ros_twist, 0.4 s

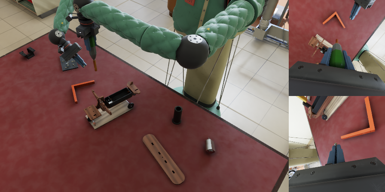R 647 -398 101, -15 74 -66, 80 -30 -52, 3. L 678 -245 327, 1 0 -100, -98 -21 -1, 33. Camera 1254 583 1057, -51 -44 -74, -65 76 0

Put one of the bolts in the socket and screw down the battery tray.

right_twist: {linear: {x: 0.049, y: 0.189, z: 0.064}, angular: {x: 0.93, y: -0.74, z: 0.54}}
right_gripper: {position: 0.000}
left_twist: {linear: {x: 0.000, y: 0.000, z: 0.000}, angular: {x: 0.00, y: 0.00, z: 0.00}}
left_gripper: {position: 0.020}
